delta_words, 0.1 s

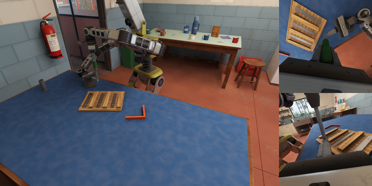R -362 638 1173, 81 5 -58, -58 0 -81, 0. L -355 453 1169, 0 100 -1, -22 1 97, 28. Base. Camera 734, 0 55 84, 100 1 0

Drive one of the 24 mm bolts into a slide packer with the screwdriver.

R right 0 L up 1 cw 9 close 28
